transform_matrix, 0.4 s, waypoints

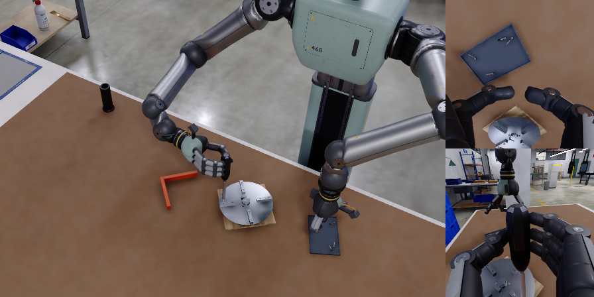R 516 -174 230, 12 99 -3, 99 -11 5, 23, tips 0 -21 145, 23 19 146, 0 19 146, -23 18 147. L 505 160 130, -1 0 -100, 99 -13 -1, 12, tips 0 16 129, 23 -103 129, 0 -14 130, -23 -102 129. Base. Camera 1499 333 1477, -61 -32 -73, -48 88 2
right matrix: -0.047 0.992 0.115 0.516 0.039 -0.113 0.993 -0.174 0.998 0.051 -0.033 0.230; gripper: 0.023; thumb: 0.000 -0.021 0.145; index: 0.023 0.019 0.146; middle: 0.000 0.019 0.146; ring: -0.023 0.018 0.147
left matrix: 0.135 0.991 -0.013 0.505 0.991 -0.135 0.003 0.160 0.001 -0.013 -1.000 0.130; gripper: 0.012; thumb: 0.000 0.016 0.129; index: 0.023 -0.103 0.129; middle: 0.000 -0.014 0.130; ring: -0.023 -0.102 0.129
base: 0.000 0.000 0.000

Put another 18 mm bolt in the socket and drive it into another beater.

right matrix: -0.026 0.993 0.114 0.518 0.037 -0.113 0.993 -0.175 0.999 0.030 -0.033 0.225; gripper: 0.008; thumb: 0.000 0.005 0.134; index: 0.023 0.004 0.140; middle: 0.000 0.007 0.142; ring: -0.023 0.004 0.142
left matrix: 0.698 0.715 -0.018 0.472 0.716 -0.698 0.014 0.164 -0.002 -0.023 -1.000 0.119; index: 0.023 -0.102 0.130; middle: 0.000 -0.014 0.131
